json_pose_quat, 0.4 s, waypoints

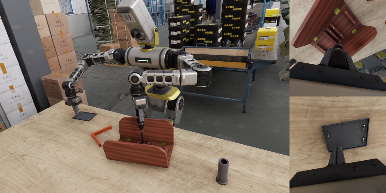R 359 -444 802, 0 7 -100, -23 97 6, 2. L 426 165 959, 1 -1 -100, -69 -73 0, 38. Base. Camera 1087 664 1462, -74 -52 -43, -53 84 -10
{"right": {"position": [0.359, -0.444, 0.802], "rotation": [0.004, -0.117, 0.993, 0.032], "gripper": 0.002}, "left": {"position": [0.426, 0.165, 0.959], "rotation": [0.002, 0.929, -0.370, 0.005], "gripper": 0.038}, "base": [0.000, 0.000, 0.000]}

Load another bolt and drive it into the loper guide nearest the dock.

{"right": {"position": [0.389, -0.356, 0.814], "rotation": [0.054, -0.263, 0.943, 0.198], "gripper": 0.000}, "left": {"position": [0.438, 0.125, 1.002], "rotation": [0.001, 0.898, -0.439, 0.001], "gripper": 0.000}}
